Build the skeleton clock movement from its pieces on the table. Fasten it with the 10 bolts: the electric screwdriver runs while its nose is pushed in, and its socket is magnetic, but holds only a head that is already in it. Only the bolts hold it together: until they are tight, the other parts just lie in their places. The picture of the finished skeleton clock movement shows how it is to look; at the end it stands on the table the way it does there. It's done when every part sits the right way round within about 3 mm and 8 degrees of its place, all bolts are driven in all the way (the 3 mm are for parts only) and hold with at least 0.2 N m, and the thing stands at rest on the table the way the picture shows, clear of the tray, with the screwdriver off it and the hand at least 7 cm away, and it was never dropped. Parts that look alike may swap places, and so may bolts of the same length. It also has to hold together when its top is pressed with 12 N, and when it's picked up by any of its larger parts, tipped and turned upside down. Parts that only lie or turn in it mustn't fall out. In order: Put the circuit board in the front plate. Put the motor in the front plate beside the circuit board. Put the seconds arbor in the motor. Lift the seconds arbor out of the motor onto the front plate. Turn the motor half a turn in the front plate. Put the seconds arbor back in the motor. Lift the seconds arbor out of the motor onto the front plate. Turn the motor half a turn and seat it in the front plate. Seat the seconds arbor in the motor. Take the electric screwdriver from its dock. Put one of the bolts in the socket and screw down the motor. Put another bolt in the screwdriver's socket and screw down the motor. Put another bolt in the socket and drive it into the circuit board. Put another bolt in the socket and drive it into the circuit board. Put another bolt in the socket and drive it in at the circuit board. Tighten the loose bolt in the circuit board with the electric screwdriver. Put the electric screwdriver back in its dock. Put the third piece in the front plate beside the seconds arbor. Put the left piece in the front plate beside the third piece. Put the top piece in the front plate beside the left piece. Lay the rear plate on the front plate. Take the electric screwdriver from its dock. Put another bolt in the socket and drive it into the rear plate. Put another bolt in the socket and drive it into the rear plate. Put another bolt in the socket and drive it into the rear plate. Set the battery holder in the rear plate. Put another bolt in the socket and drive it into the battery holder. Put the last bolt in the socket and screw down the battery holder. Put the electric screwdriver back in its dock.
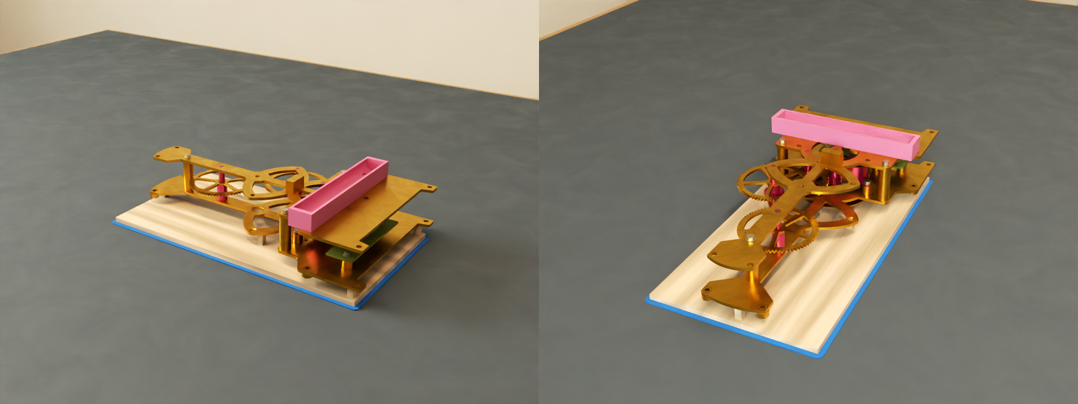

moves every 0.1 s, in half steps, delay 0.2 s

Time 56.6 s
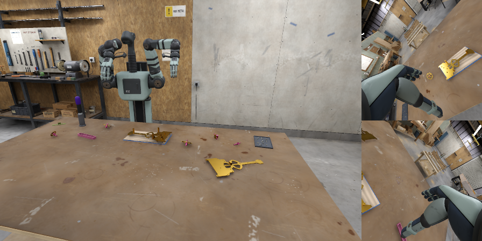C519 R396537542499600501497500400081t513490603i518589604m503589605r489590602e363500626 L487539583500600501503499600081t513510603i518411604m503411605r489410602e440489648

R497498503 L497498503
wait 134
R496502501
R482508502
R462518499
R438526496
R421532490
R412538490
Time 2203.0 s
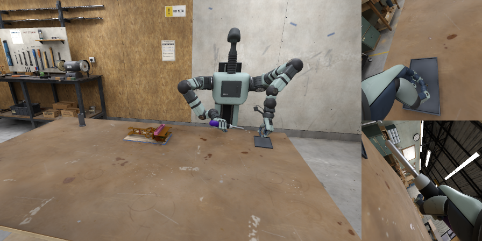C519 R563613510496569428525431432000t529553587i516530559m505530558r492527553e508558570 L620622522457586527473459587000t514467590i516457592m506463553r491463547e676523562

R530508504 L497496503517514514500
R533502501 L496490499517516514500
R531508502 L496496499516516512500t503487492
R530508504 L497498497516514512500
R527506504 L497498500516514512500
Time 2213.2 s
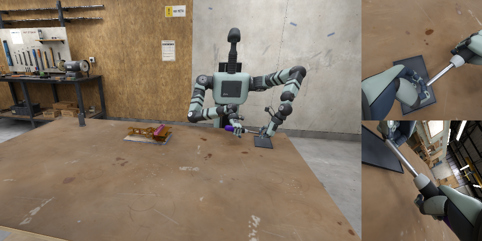C519 R582623515486595472517474405000t529553587i517530559m504530558r492527553e523613588 L619619522452558566511430570000t515467590i516457592m506463553r491463547e679533558

R503498514528506502500
R503496511530506504500
R502494513530506504500
R500496517531508502500
R500494514533508504500
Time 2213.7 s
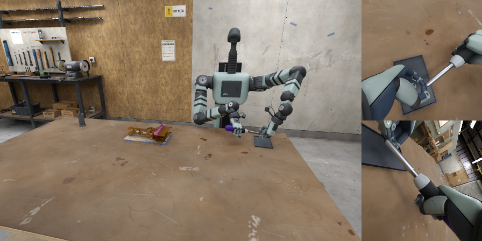C519 R582623518484599495512497401000t529553587i517530559m504530558r493527553e539618590 L619619522452558566511430571000t515467590i516457592m506463553r491463547e679533558

R500492511531506505500
R500494508526504502500
L499500504
R500496506503502500500
hold
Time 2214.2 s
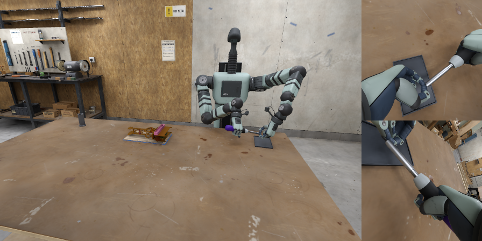C519 R583623521482597519507521402000t529553587i517530559m505530558r493527553e549616587 L619619522452558566512430570000t515467590i516457592m506463553r491463547e679533558

hold
hold
hold
Rm501508489
Rr499509492
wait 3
R499496501
R496496501r499509493
R494496503m500508489
hold
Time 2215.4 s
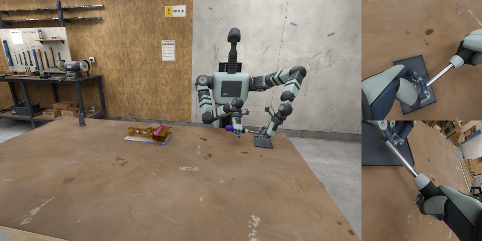C519 R582623522482597519507521402000t529553587i517530559m505530558r492527553e549616587 L619619522452558566512430570000t515467590i516457592m506463553r491463547e679533558

R496498501
Li503512492
hold
hold
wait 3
R499496501
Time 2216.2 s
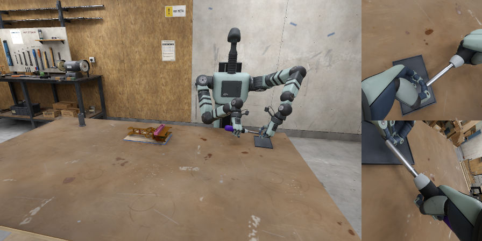C519 R582623522482596519506521402000t529553587i517530559m505530558r492527553e549616587 L619619522452558566511430570000t516467591i516457592m506463553r491463547e679533558

R500496503
hold
R501496501m500508490
L499498501t501491495i502508495
Lt500498499i500502499
R499496501499500499500 Lt500501500i500499500
hold
Lt500502500i500499500
Li500498500
Lt500505500i499496500
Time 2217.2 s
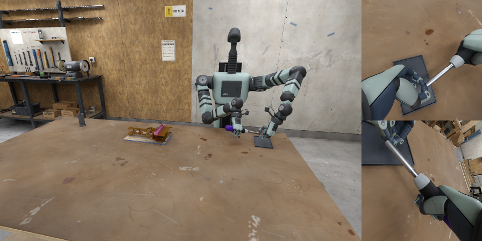C519 R582623521482597519507520402000t529553587i517530559m505530558r492527553e549616587 L619619522452558566511430570000t515468591i516456592m506463553r491463547e679533558

Li499494500m500501504r500501503
Lm500501506r500501504
Lt499500500m500501506r500501504
Lm499500505r500501504
Lm499500504r500501504
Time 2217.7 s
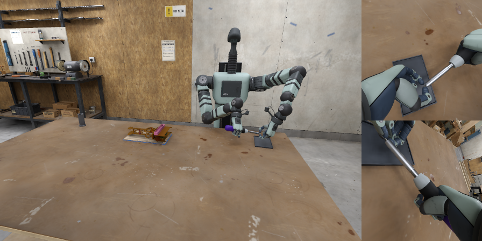C519 R582623521482597519506520402000t529553587i517530559m505530558r492527553e549616587 L619619522452558566511430570004t515473591i515450592m506464558r492465551e679533558

Lt500499500m500500502r500501503
Lm500499502
hold
hold
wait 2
Rr500510493
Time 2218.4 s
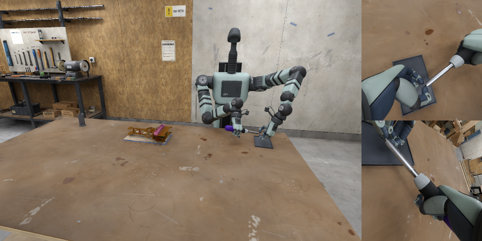C519 R582623521482597519507520402000t529553587i517530559m505530558r492527553e549616587 L619619522452558566511430570003t515472591i515449592m505463562r492466555e679533558

hold
hold
hold
Rr499509493
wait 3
R497496503
R484490502
R469480501
R449466498496500504500
R436450497490500513500
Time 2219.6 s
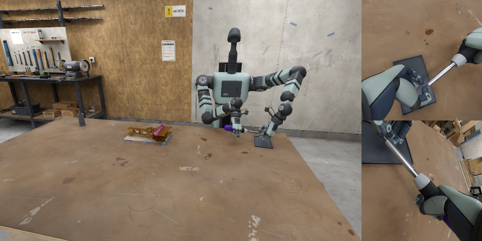C519 R579621521482597519507520402000t529553587i517530559m505530558r492527553e548616587 L619619522452558566511430570003t515472591i515449592m505463562r492466555e679533558

R425446497484498526500r499509492e436480477
R417454500478496537500e410476481
R410460502477496541500e392468485
R408462506477498541500
R408462506480498541500
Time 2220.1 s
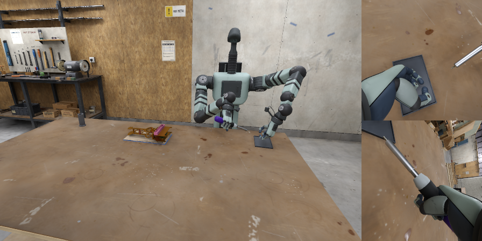C519 R558610520457590503505506400000t529553587i517530559m505530558r492527553e528611583 L619619522452558566511430570003t515472591i515449592m505463562r492466555e679533558

R408464506481498540500
R407466508482500539500
R410466507485500538500
R405466506488500536500
R404464502491500536500
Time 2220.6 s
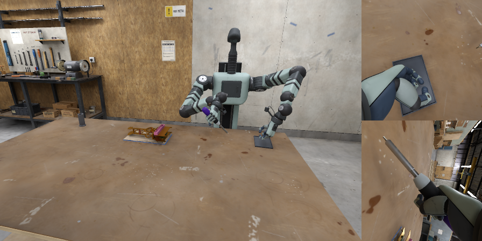C519 R532600521427567489507492401000t529553587i517530559m505530558r492527553e504600587 L618619522452558566511430570003t515472591i515449592m505463562r492466555e679533558

R407466502492502534500
R409466496494502533500
R411466495496504530500
R405464495499506527500
R405464495501506525500
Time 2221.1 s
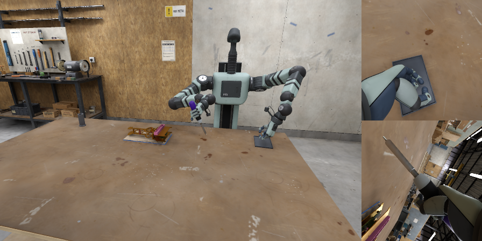C519 R506590521409540487509488401000t529553587i517530559m505530558r492527553e486587596 L618619522452558566511430570003t515472591i515449592m505463562r492466555e679533558

R409464496502508524500
R407464496505510521500
R405464495506510520500r500509493
R404464496507512518500
R407466499509514514500
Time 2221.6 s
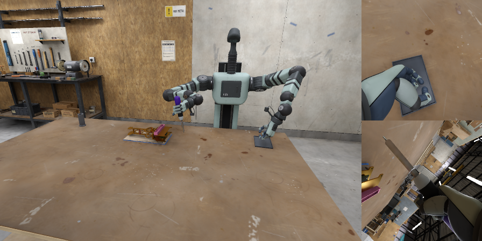C519 R477580520401516497502494400000t529553587i517530559m505530558r493527553e477574604 L618619522452558566511430570003t515472591i515449592m505463562r492466555e679533558

R405468498510516510500
R407470493510518510500
R425486494507514507500r499509493
R452506498504508504500
R477520503501504501500
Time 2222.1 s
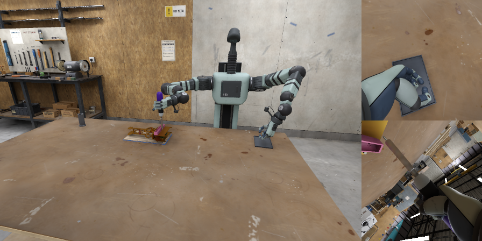C519 R453574519401506512488502401000t529553587i517530559m505530558r493527553e475563605 L618619522452558566511430570003t515472591i515449592m505463562r492466555e679533558

R493524507
R500518506
hold
hold
hold
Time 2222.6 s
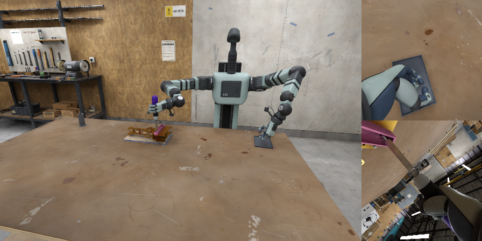C519 R451579520401506513487503401000t529553587i517530559m505530558r492527553e475561606 L618619522452558566511430570003t515472591i515449592m505463562r492466555e679533558

hold
hold
hold
hold
Rr499509493
hold
Ri501508489
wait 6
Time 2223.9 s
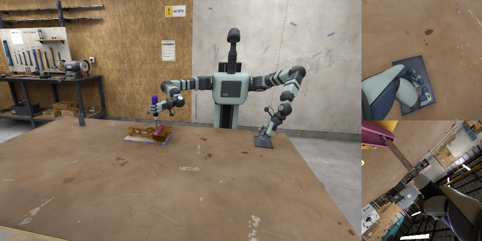C519 R451579520401506513487503401000t529553587i516531559m505530558r492527553e475561606 L618619522452558566511430570003t515472591i515449592m505463562r492466555e679533558

hold
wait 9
R500496503
R499496504
R499498504
R500500503
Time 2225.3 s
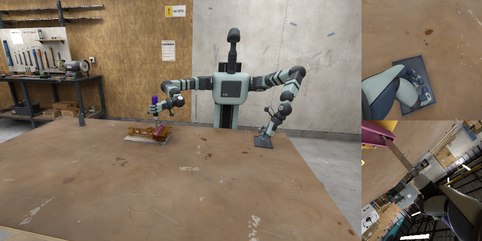C519 R451579520401506513487503401000t529553587i516531559m505530558r492527553e475561606 L618619522452558566511430570003t515472591i515449592m505463562r492466555e679533558

hold
R501500504i502507489
hold
R501498501
R501498501
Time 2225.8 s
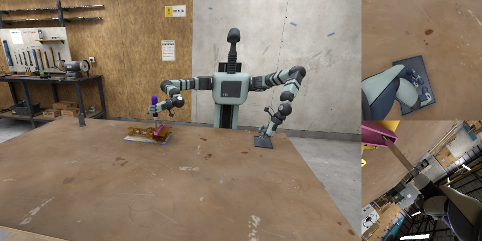C519 R451580520401506513487503401000t529553587i517530559m505530558r492527553e474561606 L618619522452558566511430570003t515472591i515449592m505463562r492466555e679533558

hold
R501498504
hold
R501500501
R501500501
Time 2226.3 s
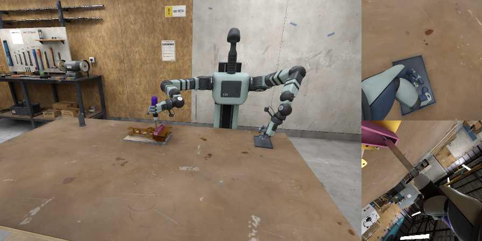C519 R450580520401506513487503401000t529553587i517530559m505530558r492527553e474561606 L618619522452558566511430571003t515472591i515449592m505463562r492466555e679533558

R503496503
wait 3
Ri501508489
R501496501
hold
R501498501
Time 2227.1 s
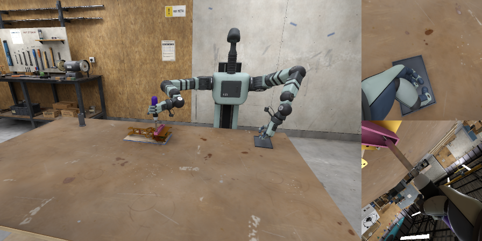C519 R450580520401506513487503401000t529553587i517531559m505530558r492527553e474561606 L618619522452558566511430570003t515472591i515449592m505463562r492466555e679533558

hold
R503500503
R503496503
R501496501
hold
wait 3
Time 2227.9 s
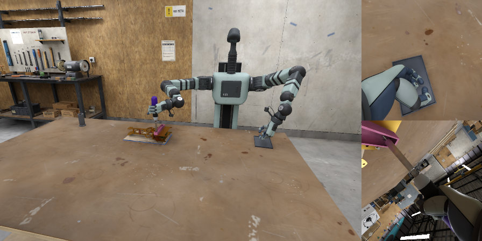C519 R450580520401506513487503401000t529553587i517531559m505530558r492527553e474561606 L618619522452558566511430571003t515472591i515449592m505463562r492466555e679533558

hold
R501498501
hold
hold
hold
hold
hold
hold
hold
hold
hold
Ri501507488
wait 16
Ri502508489
hold
R500494503
Rm501508489
hold
hold
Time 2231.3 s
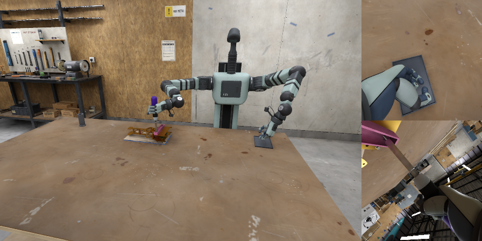C519 R450580520401506513487503401000t529553587i517531559m505530558r492527553e474561606 L618619522452558566511430570003t515472591i515449592m505463562r492466555e679533558

hold
Rm500508490
hold
R501496501
Ri501508489
hold
hold
hold
hold
hold
R503496503
Rm500508490
hold
hold
hold
hold
Rr500509492
hold
hold
hold
Rr499509493
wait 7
R506496500
R507496498
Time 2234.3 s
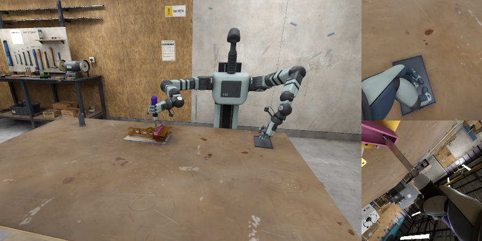C519 R450580520401506513487503401000t529553587i517531559m505530558r492527553e474561606 L618619522452558566511430570003t515472591i515449592m505463562r492466555e679533558

R506498500
hold
R501498504m499508491
R501498504
R501500504
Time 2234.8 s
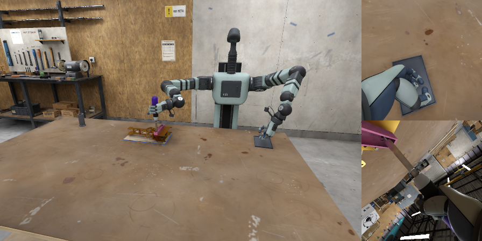C519 R451580520401506513487503401000t529553587i517531559m504530558r492527553e475561606 L618619522452558566511430570003t515472591i515449592m505463562r492466555e679533558

hold
R501500501
Rm501508490
Ri501507488r499509493
R503498503
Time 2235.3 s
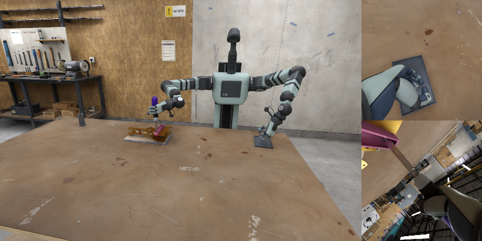C519 R451581520401506513487503401000t529553587i517531559m505530558r492527553e475561606 L618619522452558566511430570003t515472591i515449592m505463562r492466555e679533558

R503500503
hold
R500498503
hold
hold
hold
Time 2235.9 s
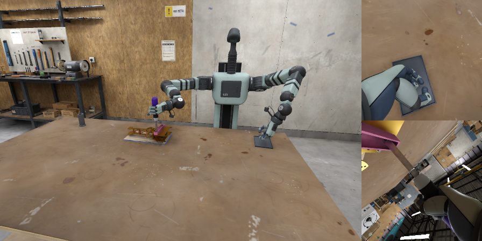C519 R451581520401506513487503401000t529553587i516530559m505530558r492527553e475561606 L618619522452558566511430570003t515472591i515449592m505463562r492466555e679533558

hold
R503498503
hold
R503498500
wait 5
R503498503
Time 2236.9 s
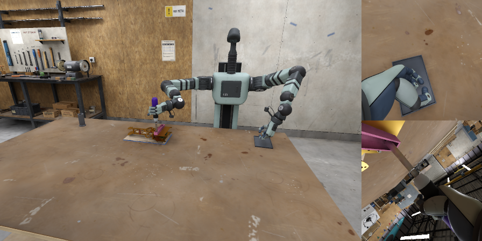C519 R451582520401506513487503401000t529553587i516530559m505530558r492527553e475561606 L618619522452558566511430571003t515472591i515449592m505463562r492466555e679533558

hold
R501498501
hold
hold
hold
hold
Ri502508489
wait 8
Rr500509493
Ri501508489
hold
hold
hold
hold
Rr499509493
hold
hold
hold
hold
Ri501507488
hold
hold
hold
hold
hold
Rm500507489
hold
R503496503
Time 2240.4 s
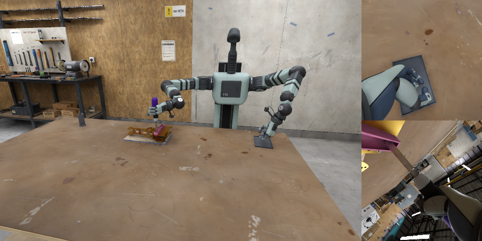C519 R451582520401506513487503401000t529553587i516530559m505530558r492527553e475561606 L618619522452558566511430571003t515472591i515449592m505463562r492466555e679533558

hold
R500494503m500508490
R500496503
hold
R501498501
R500500503
hold
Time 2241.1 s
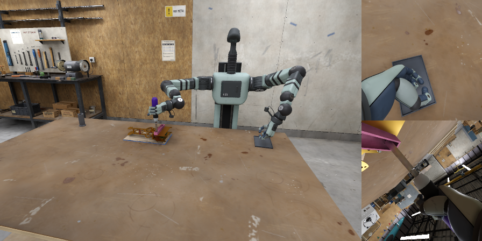C519 R451582520401506513487503401000t529553587i516530558m504530558r492527553e475561606 L618619522452558566511430571003t515472591i515449592m505463562r492466555e679533558

Ri502508489
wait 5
R501498501
R503496503
Rm501508491
hold
hold
hold
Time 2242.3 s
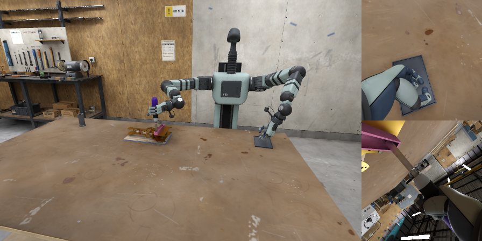C519 R451582520401506513487503401000t529553587i517531559m505530558r492527553e475561606 L618619522452558566511430570003t515472591i515449592m505463562r492466555e679533558

hold
Rm500508490
hold
Ri501508489
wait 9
Rm499508490
hold
hold
hold
hold
Rm501508490
Ri501507488
hold
hold
Rr499509493
hold
hold
hold
hold
hold
hold
hold
R500494503
hold
hold
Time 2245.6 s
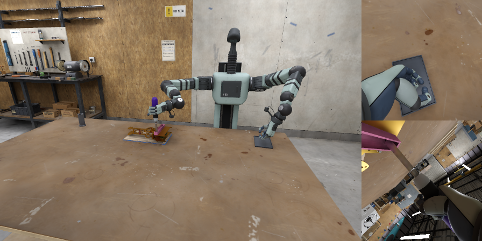C519 R451582520401506513487503401000t529553587i516530559m505530558r492527553e475561606 L618619522452558566511430570003t515472591i515449592m505463562r492466555e679533558

R501496501
hold
R501498501
R501500501
hold
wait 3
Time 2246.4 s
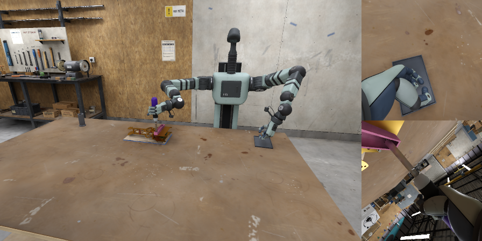C519 R450582520401506513487503401000t529553587i517531559m505530558r492527553e475560606 L618619522452558566511430571003t515472591i515449592m505463562r492466555e679533558

hold
hold
Ri502508489
hold
hold
Rm500507489
hold
hold
hold
Rm500508490
hold
hold
hold
hold
Ri501508489
hold
hold
hold
Rr500509492
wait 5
Rr499509493
hold
hold
Rm500508491
hold
R501496501
R501494501
Rm501508490
R503494503
hold
R504496501
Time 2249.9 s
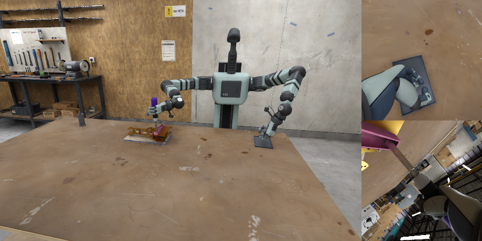C519 R450581520401506513487503401000t529553587i517531559m505530558r492527553e475561606 L618619522452558566511430570003t515472591i515449592m505463562r492466555e679533558

R504498501
R504500501
hold
hold
Rm500508490
hold
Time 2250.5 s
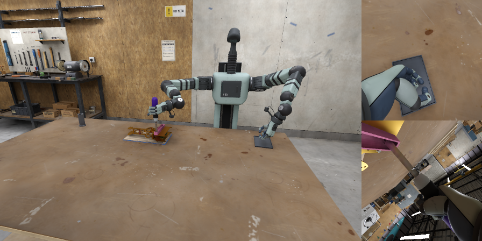C519 R451582520401506513487503401000t529553587i517531559m505530558r492527553e475561606 L618619522452558566511430571003t515472591i515449592m505463562r492466555e679533558

hold
hold
hold
hold
Rr500509493
hold
hold
Ri502507488
hold
hold
R501498501r499509493
hold
hold
Ri501507488m500508490
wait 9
Ri501508489
hold
hold
hold
hold
hold
hold
hold
R500494503
hold
hold
R501496504
hold
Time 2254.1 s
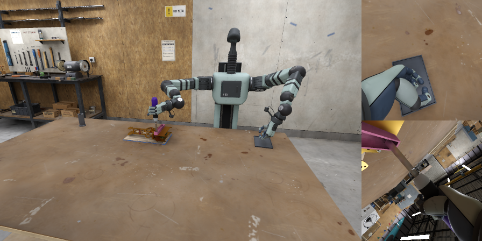C519 R451581520401506513487503401000t529553587i516531559m505530558r492527553e475561606 L618619522452558566511430570003t515472591i515449592m505463562r492466555e679533558

R501498504
hold
R503500503
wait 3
Rr499509493
hold
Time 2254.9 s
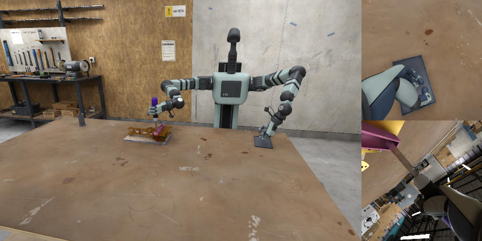C519 R451582520401506513487503401000t529553587i517530559m505530558r492527553e475561606 L618619522452558566511430571003t515472591i515449592m505463562r492466555e679533558

hold
hold
Ri502507488
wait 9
Rm500507489
hold
hold
hold
hold
hold
R501498501i501508489m501508490
hold
hold
R501494501
hold
R503494500
hold
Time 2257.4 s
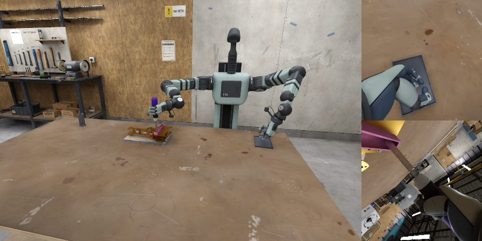C519 R451582520401506513487503401000t529553587i517530559m505530558r492527553e475561606 L618619522452558566511430570003t515472591i515449592m505463562r492466555e679533558

R503496503
R503500503
R500500503
R500500503m500508491
hold
